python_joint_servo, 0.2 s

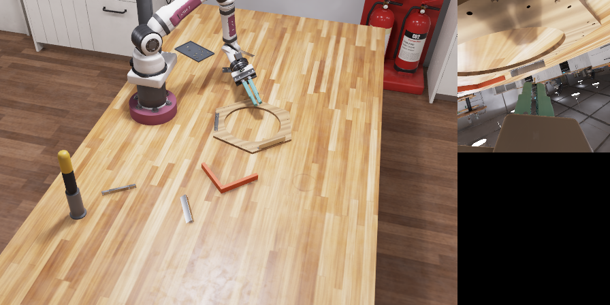R joints -47 56 117 -102 83 -8, 367 64 72, 58 -73 -37, 81 45 37, 6. Camera 603 -1361 1107, -17 73 -66, 97 25 2
arm.servo_j([-0.815, 0.970, 2.046, -1.787, 1.442, -0.133])
arm.gripper.move(0.006)

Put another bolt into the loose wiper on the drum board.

arm.servo_j([-0.664, 1.029, 2.044, -2.024, 1.514, -0.320])
arm.gripper.move(0.000)
